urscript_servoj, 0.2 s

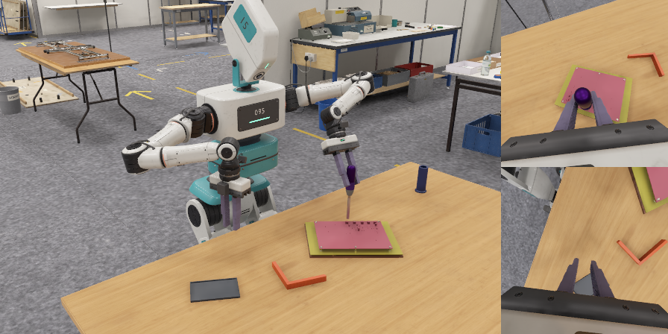R joints 73 69 -67 115 -92 99 -61, 400 -331 148, 0 0 -100, 97 26 0, 29. L joints 109 47 -109 126 -117 64 -107, 499 133 192, 57 -15 -81, -26 -97 0, 32. Torso joints 325. Base. Camera 1537 -1152 925, -72 57 -38, 63 78 -2
servoj([1.2742, 1.2084, -1.1619, 2.0036, -1.6073, 1.7296, -1.0600]) # right
rq_move(197) # right
servoj([1.9095, 0.8146, -1.9015, 2.2061, -2.0381, 1.1238, -1.8622]) # left
rq_move(192) # left
set_torso([0.325])
set_base([0.000, 0.000, 0.0000])

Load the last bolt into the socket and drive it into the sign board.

servoj([1.9439, 0.8280, -1.8766, 2.1903, -1.9785, 1.1445, -1.8951]) # left
rq_move(254) # left
